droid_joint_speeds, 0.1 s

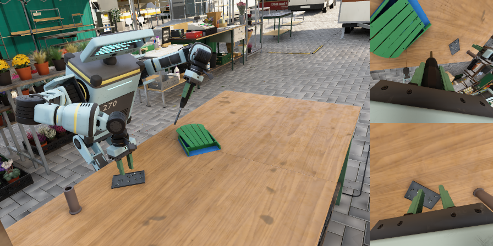R joints 139 55 -121 102 -81 74 44, 509 -327 882, 0 0 -100, -1 -100 0, 37. L joints 136 41 -96 92 -49 81 50, 500 132 1045, -22 -47 -86, 5 -88 47, 33. Torso joints 383. Base. Camera 1285 -902 1484, -56 72 -41, 81 58 -9

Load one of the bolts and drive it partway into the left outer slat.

[0.02, 0.03, -0.02, 0.35, -0.10, -0.06, 0.89, 0.92, -0.10, 0.02, -0.02, 0.05, -0.07, -0.09, -0.03, 1.00, 0.000, 0.000, 0.000, 0.00]
